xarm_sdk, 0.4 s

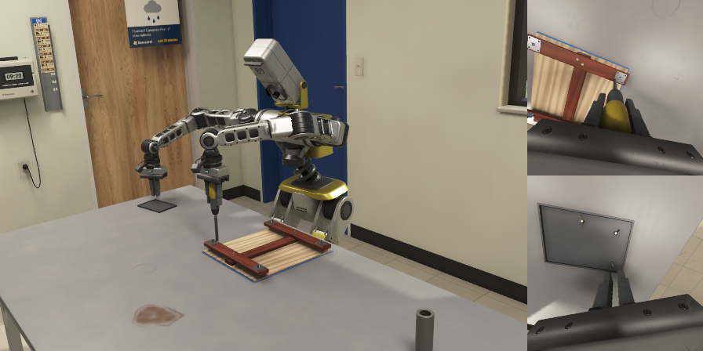R 352 -533 798, 0 0 -100, 44 -90 0, 11. L 535 87 944, 1 0 -100, 0 -100 0, 34. Base. Camera 1623 1410 1529, -68 -68 -29, -69 72 -5
right.set_servo_cartesian([352.2, -532.9, 797.9, -179.8, 0.0, 26.1])
right.set_gripper_position(82)
left.set_servo_cartesian([534.7, 87.3, 943.8, 179.9, -0.8, -0.1])
left.set_gripper_position(264)
base.move(0.0, 0.0, 0.0)

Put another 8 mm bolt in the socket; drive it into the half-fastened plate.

right.set_servo_cartesian([352.6, -532.8, 797.7, -179.8, 0.0, 26.2])
left.set_servo_cartesian([534.1, 88.3, 938.5, 179.8, -0.7, -0.1])
left.set_gripper_position(0)
